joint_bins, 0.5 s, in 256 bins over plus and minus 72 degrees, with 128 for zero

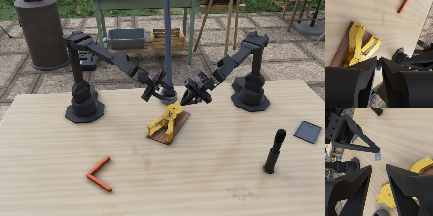R joints 50 1 101 40 39 5, 310 -39 239, 11 77 -63, 42 -61 -67, 22. L joints 46 16 81 40 62 32, 333 15 219, -14 -68 -72, 2 -73 68, 6. Camera 1282 -183 918, -79 9 -60, 11 99 0

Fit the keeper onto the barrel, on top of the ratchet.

131 135 125 128 123 127 87 128 128 128 128 128 128 0
